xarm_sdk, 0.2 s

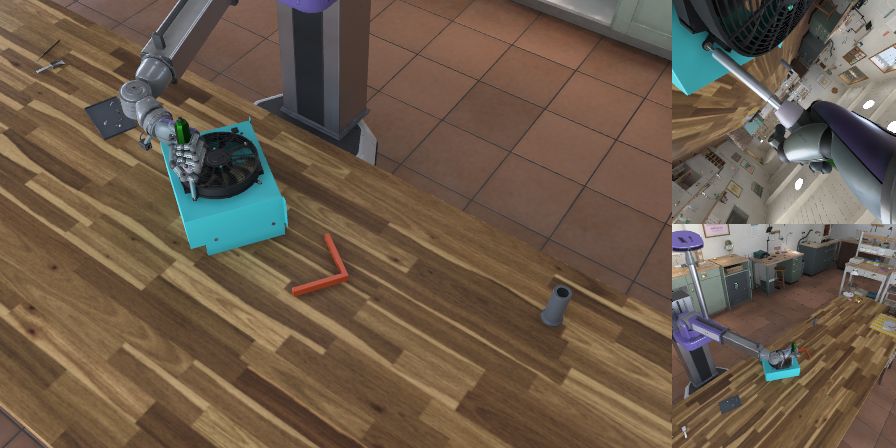R 860 424 274, 75 66 -8, -66 74 -14, 0, tips 35 64 103, 19 32 75, 6 29 74, -8 27 69, -19 29 64. Base. Camera 1492 1259 1344, -51 -37 -77, -59 81 0
arm.set_servo_cartesian([860.0, 424.2, 274.1, -120.7, 80.9, -79.2])
arm.set_gripper_position(0)
arm.move_thumb(35.4, 63.5, 102.6)
arm.move_index(18.8, 32.1, 74.6)
arm.move_middle(5.7, 28.6, 73.7)
arm.move_ring(-7.6, 26.6, 68.8)
arm.move_little(-18.5, 28.6, 64.3)
base.move(0.0, 0.0, 0.0)

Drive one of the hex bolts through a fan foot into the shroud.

arm.set_servo_cartesian([859.4, 424.0, 271.4, -123.0, 80.8, -81.5])
arm.move_thumb(34.0, 64.6, 102.2)
arm.move_index(18.9, 31.2, 73.4)
arm.move_middle(5.8, 29.2, 73.8)
arm.move_ring(-7.9, 26.5, 68.4)
arm.move_little(-16.5, 29.1, 57.4)
base.move(0.0, -0.1, 0.0)
